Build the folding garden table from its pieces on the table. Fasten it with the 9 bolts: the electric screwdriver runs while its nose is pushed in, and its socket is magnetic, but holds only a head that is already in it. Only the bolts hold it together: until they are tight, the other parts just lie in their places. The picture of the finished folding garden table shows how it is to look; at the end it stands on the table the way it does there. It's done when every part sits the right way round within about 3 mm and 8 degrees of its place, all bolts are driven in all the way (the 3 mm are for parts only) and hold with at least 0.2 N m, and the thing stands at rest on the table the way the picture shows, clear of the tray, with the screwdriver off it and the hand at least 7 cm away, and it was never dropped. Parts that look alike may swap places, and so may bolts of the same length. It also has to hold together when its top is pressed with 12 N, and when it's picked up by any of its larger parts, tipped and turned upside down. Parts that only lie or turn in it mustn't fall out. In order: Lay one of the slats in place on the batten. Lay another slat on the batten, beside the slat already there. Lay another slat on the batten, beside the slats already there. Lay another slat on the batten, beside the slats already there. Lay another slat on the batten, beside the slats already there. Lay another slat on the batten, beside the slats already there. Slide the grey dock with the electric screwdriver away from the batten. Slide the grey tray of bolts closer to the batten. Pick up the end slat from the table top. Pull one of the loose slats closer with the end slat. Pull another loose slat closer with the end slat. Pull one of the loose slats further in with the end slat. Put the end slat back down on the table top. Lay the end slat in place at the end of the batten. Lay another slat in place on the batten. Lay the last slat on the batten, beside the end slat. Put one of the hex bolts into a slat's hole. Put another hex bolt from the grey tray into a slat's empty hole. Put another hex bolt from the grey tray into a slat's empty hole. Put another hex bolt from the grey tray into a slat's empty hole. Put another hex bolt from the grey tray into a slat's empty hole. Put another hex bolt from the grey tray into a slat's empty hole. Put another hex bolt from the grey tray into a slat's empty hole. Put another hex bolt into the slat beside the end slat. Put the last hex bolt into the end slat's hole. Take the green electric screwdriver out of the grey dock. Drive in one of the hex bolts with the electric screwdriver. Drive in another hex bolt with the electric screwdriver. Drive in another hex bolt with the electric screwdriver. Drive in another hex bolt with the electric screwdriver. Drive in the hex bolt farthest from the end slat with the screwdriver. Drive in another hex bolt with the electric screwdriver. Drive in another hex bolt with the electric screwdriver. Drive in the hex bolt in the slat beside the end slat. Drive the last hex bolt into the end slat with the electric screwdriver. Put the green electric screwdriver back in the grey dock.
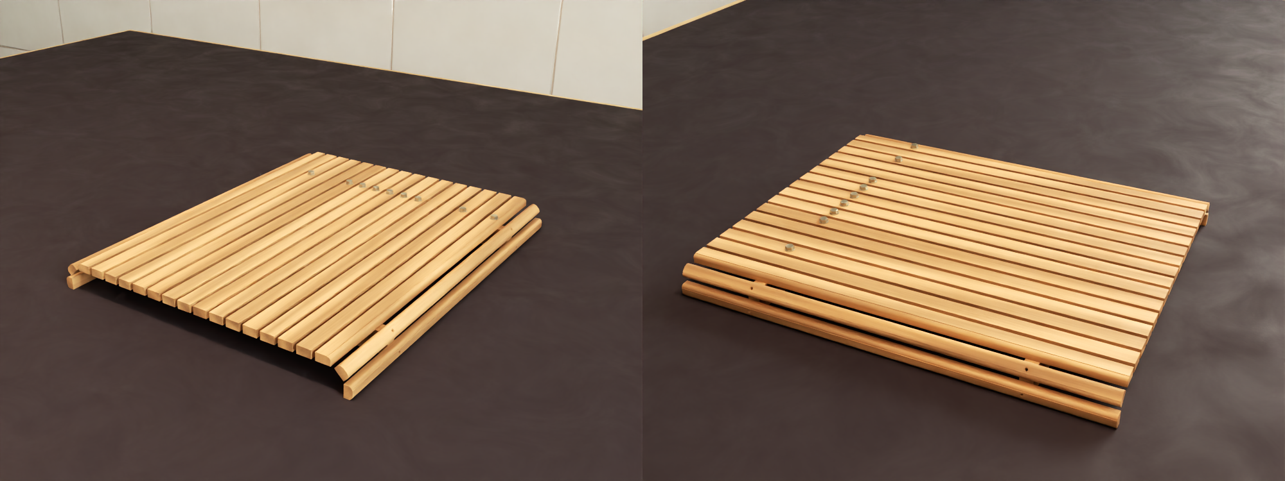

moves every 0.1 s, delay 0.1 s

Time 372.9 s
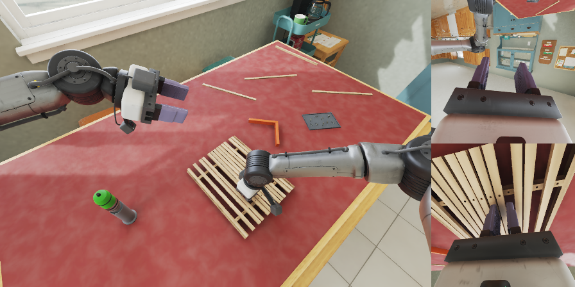C555 R530658306498600500423498436016e601577286 L486570320591539514493483598050e382548262 E498554

R500484500
R500476500
R500474500
R500479501
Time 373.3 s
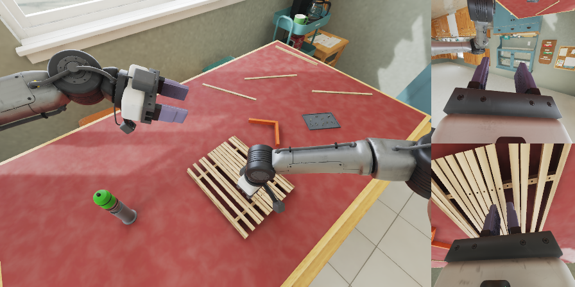C555 R530650306498600500423499436016e602574285 L486570320591539514493483598050e382548262 E498554

R501487500
hold
hold
hold
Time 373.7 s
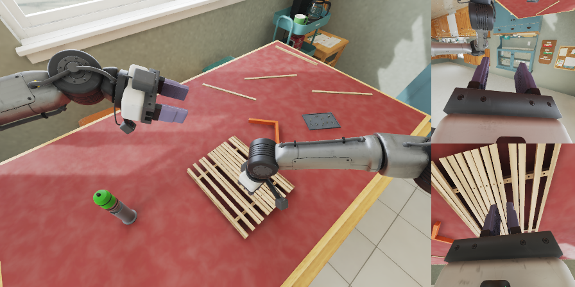C555 R530645307498600500423499436016e603570285 L486570320591539514493483598050e382548262 E498554

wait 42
B501501498
B504503490
B509506477
B514510464
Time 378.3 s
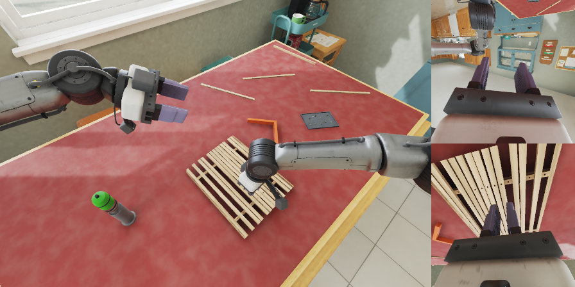C555 R531646306498600500422498437016e603570285 L486570321591539513493483598050e382548262 E498554

R500499502 B519515452
B523519442
L499500500 B527523434
B529527427
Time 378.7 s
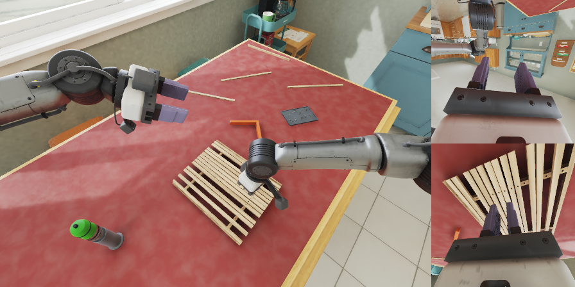C554 R531643311498600500421498438016e603568289 L487567326591539511495483598050e382546266 E498554

B530532423
B529535421
B528537421
B526538423
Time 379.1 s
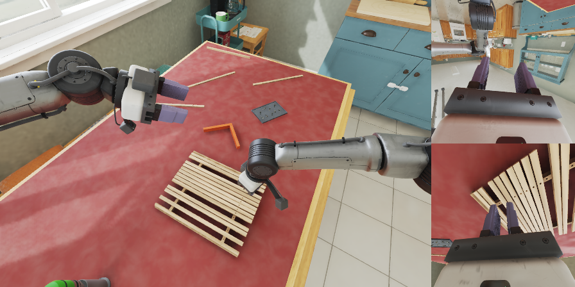C554 R532643309498600500419498441016e603568283 L488567326592540508499483599050e381545274 E498554

B523538428
B518536435
B514533443
B511527454
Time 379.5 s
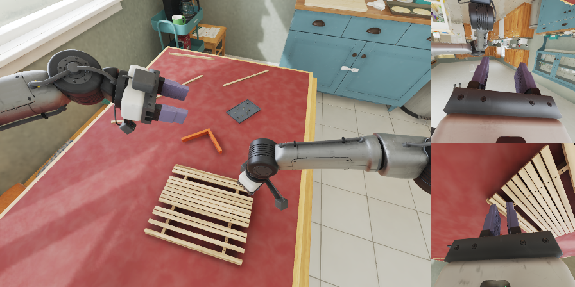C554 R531646308498600500422498438016e604571286 L487570323591540512495483598050e383548263 E498554

B507520465
B504513478
hold
B500501498
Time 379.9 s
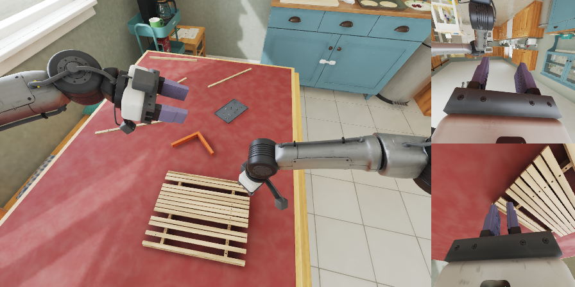C555 R529643308498600500423498436016e603568287 L485567322591539514493483598050e382545262 E498554

B500500499
B501501498
B500503497
B500504495
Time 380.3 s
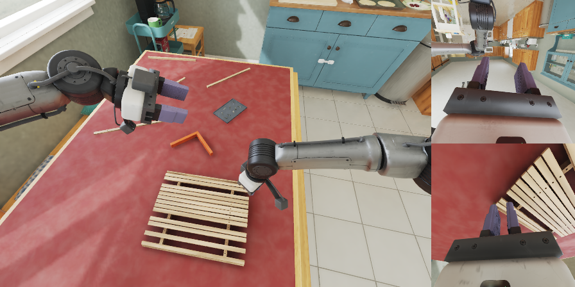C555 R529643308498600500423499436016e602568286 L485567322591539514492483598050e381545263 E498554

B501504494
B502504493
B502504493
B501505492
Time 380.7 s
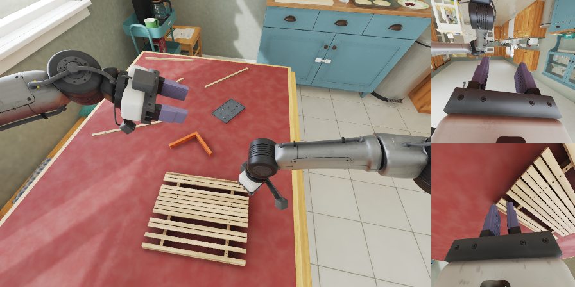C555 R529643308498600500423499436016e602568287 L485567322591539514492483598050e381545262 E498554

B501506491
B501507489
B501507488
B502507488
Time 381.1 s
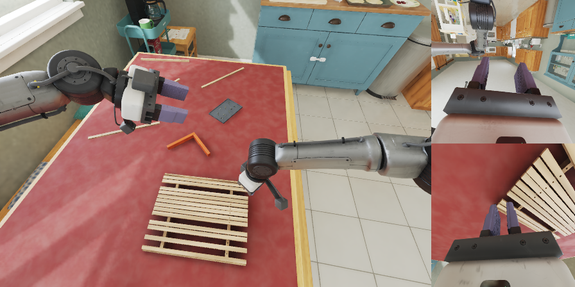C554 R528643309498600500422499437016e601568287 L484567323591539512494483598050e380546266 E498554

B502508488
B502508487
B502509486
B501509485
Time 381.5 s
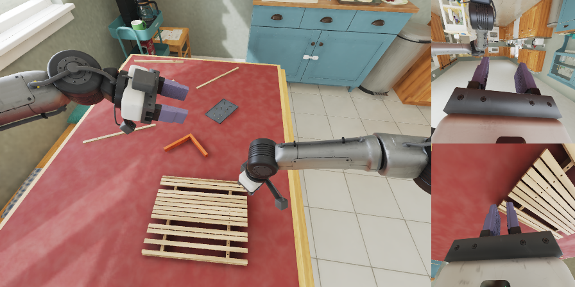C554 R528643309498600500422498437016e601568287 L484568323591539512494483598050e380546266 E498554

B501510485
B502510484
B502510484
B501510483
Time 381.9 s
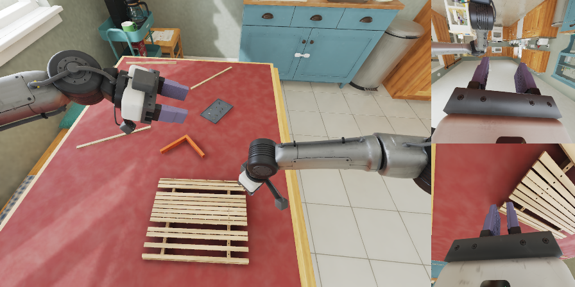C554 R529641306498600500422498438016e602566283 L485565320591539512494483598050e380544263 E498554

B501510483
B502511482
B501511482
B501511482
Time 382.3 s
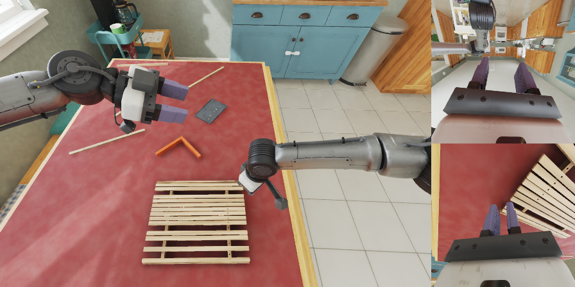C554 R529641306498600500421499438016e602566282 L485565321591539511495483598050e380544265 E498554

B501511483
B500512482
B500512482
B501511482
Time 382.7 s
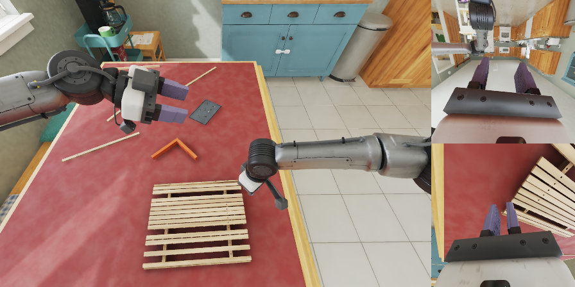C555 R529643310498600500422499437016e601568288 L484567324591539513494483598050e380546266 E498554

B501511482
B500511482
B499511483
B500510483
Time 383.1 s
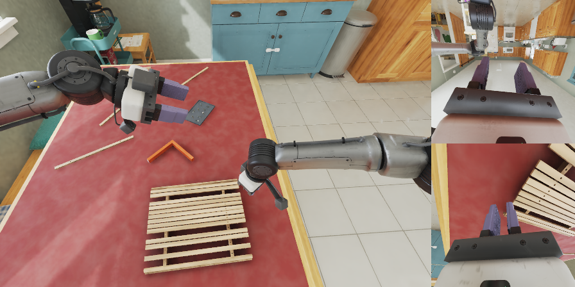C554 R531644311498600500422499438016e604569288 L487569325591539512494483598050e382547268 E498554

B500510483
B499510483
B499510484
B500509485
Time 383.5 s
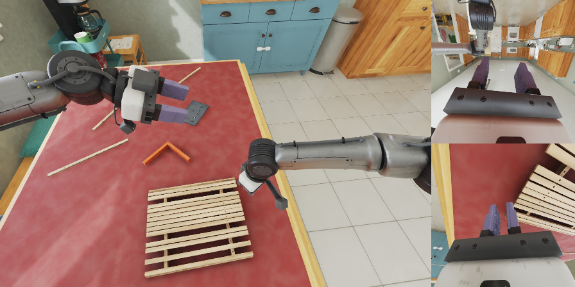C554 R531644311498600500422499438016e604569288 L487569325591539512494483598050e382547267 E498554

B500509486
B499508486
B499508486
B499508487
